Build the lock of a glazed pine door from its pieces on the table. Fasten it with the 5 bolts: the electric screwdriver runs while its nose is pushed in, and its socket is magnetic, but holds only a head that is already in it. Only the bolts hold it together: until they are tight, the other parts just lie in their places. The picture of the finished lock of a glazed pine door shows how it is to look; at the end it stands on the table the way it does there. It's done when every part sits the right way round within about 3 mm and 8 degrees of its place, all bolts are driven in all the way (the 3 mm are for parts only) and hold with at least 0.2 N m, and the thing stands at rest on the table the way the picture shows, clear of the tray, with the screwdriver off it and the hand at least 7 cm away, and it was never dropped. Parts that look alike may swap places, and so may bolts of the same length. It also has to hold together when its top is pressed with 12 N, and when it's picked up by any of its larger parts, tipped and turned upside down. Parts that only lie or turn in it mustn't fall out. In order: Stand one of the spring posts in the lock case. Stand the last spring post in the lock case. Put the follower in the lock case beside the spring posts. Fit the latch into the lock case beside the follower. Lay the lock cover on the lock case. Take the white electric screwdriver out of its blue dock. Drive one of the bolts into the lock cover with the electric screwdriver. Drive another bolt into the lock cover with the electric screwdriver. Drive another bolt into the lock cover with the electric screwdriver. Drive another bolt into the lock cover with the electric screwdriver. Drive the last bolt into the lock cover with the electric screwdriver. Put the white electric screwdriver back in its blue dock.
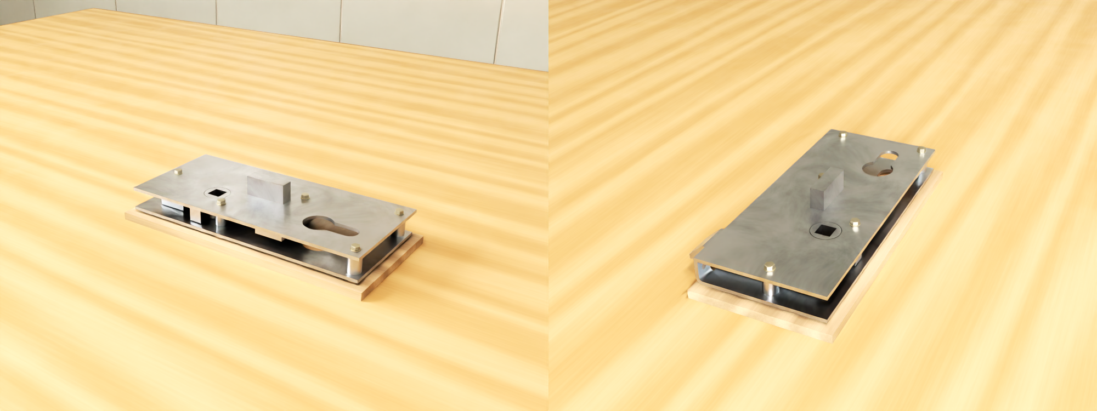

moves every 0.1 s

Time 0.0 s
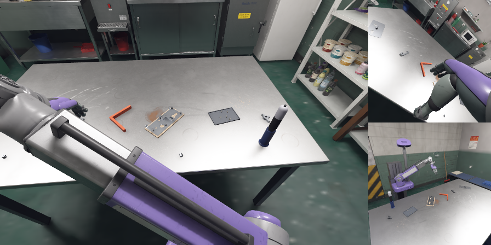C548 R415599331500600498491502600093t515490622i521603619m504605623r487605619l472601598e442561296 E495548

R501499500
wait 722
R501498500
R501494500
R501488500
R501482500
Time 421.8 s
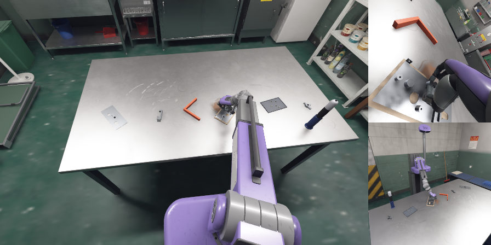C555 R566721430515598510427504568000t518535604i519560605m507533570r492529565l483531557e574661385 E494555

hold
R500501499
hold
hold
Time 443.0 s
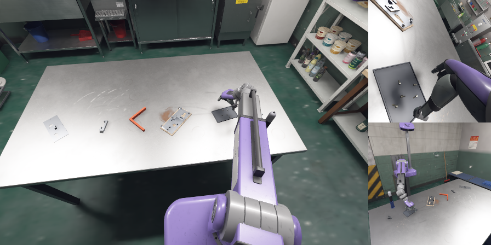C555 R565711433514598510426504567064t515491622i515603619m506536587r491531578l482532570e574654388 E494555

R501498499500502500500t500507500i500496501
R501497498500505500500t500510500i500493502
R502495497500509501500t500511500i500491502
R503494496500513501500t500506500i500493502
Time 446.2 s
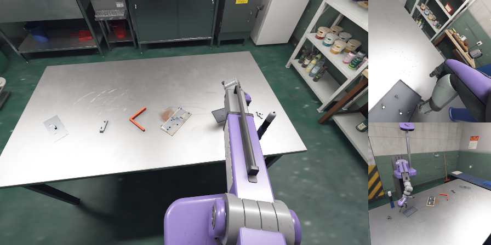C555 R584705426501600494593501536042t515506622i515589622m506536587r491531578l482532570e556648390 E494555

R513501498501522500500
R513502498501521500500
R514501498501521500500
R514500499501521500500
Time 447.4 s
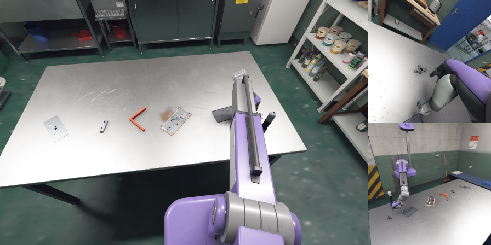C555 R601706424498600498588501453042t515506622i515589622m506536587r491531578l482532570e569650408 E494555

R517501493501522500500
R517502493501521499500
R518502491501522499500
R518502490500521499500
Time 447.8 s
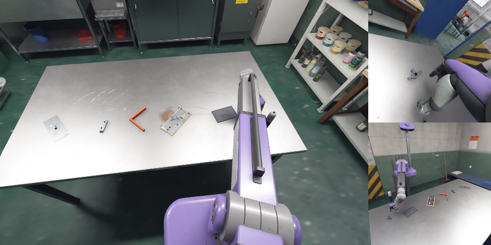C555 R607707421499600500572501430042t515506622i515589622m506536587r491531578l482532570e577651412 E494555

R519501488500522499500
R519502488501521499500
R517503487501520499500
R514504489500517500500
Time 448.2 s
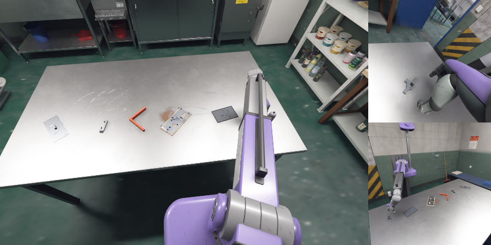C555 R614708417500600500550500414042t515506622i515589622m506536587r491531578l482532570e587653414 E494555

R510504491500512500500
R507502494500508500500
R504501496
R501499498500502500500
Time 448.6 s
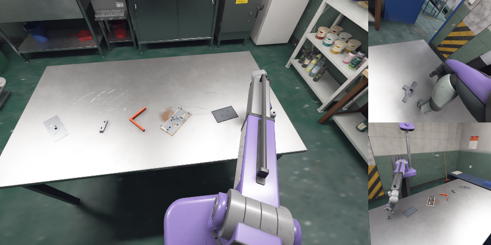C555 R617709415500600500542500409042t515506622i515589622m506536587r491531578l482532570e592654414 E494555

R500499499
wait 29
R501501500
R502503502
R504506505
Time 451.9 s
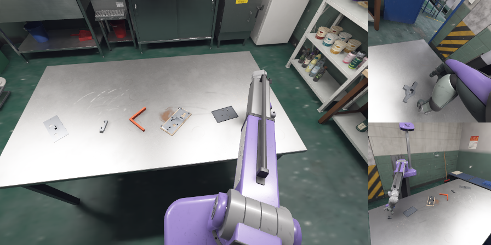C555 R617710415500600500541500409042t515506622i515589622m506536587r491531578l482532570e593654415 E494555

R505509507500499500500
R506513509
R506515510
R505515510500499500500
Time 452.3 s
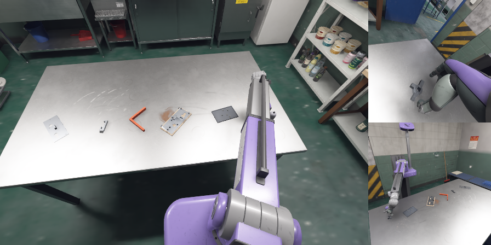C555 R619715419500600500542500409042t515506622i515589622m506536587r491531578l482532570e594659418 E494555

R504512508
R502510505
R501508502
R500506500
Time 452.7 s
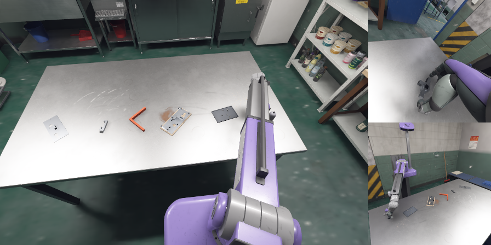C555 R620719421500600500543500410042t515506622i515589622m506536587r491531578l482532570e595663421 E494555

R499503499
R499501499
Rt500499500
Rt500502500i500496500
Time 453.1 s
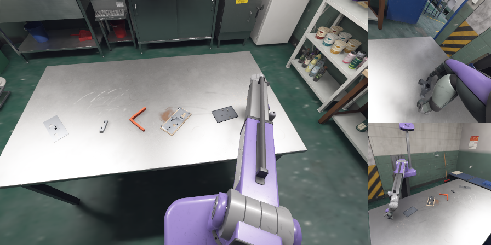C555 R620720421500600500543500410042t515506622i515589622m506536587r491531578l482532570e595664421 E494555

Rt500503500i500495500
Ri500495500
Rt500503500i500495500
hold
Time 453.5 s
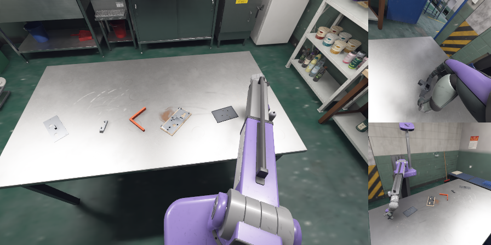C555 R620720421500600500543500410036t515509622i515583622m506536587r491531578l482532570e595664421 E494555

Rt500502500
Rt500502500
Rt500503500
Rt500501500i500493500
Rt500505500i500488500m500499497r500499497l501500498
Rt500507499i500486500m500498496r500499496l501499496
Rt500508499i501488500m500498496r500499496l502499496
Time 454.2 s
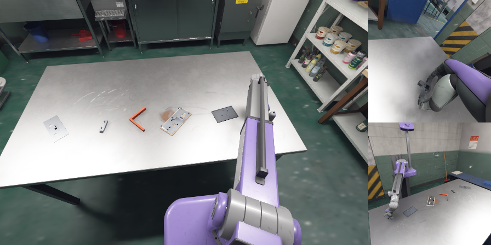C555 R620720421500600500543500410032t515510622i515580623m506535584r492531576l482532568e595664421 E494555

Rt500510499i501488500m500498496r500499496l502499496
Rt500509499m500498496r500499496l502500496
Rm500499496r500499496l501499496
Rm500499496r500499496l501499496
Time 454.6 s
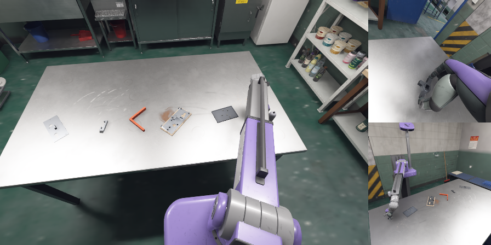C555 R620720421500600500543500410031t515511622i515580623m506533580r492530572l484531563e595663421 E494555

Rm500499496r500499496l500499496
Rm500499496r500499496
Rm501499496r500499496
Rm501499496r500500496l500501499
Rm500500497r500500496
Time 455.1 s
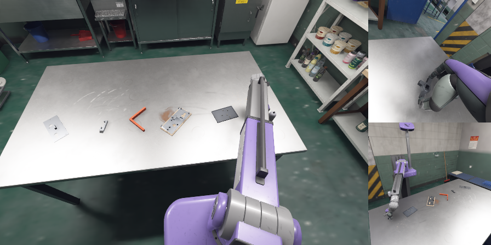C555 R620720421500600500543500410030t515511622i515580623m507531573r492528567l483530558e595663421 E494555

Rm500500497l500501499
Rm500501498r500500497
Rm500501498
Rr500501497
R500499499
R501497499
R500493499500499500500
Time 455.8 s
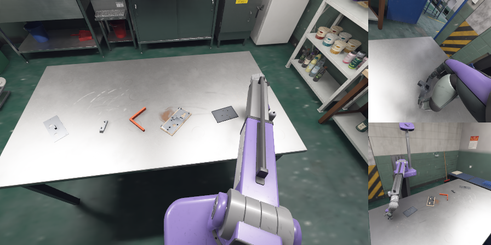C555 R620720421500600500543500410030t515511622i515580623m507533570r492529564l483531556e595663421 E494555

R497488500500498500500
R493483502500495500500
R487481505500492500500
R482481507500487500500
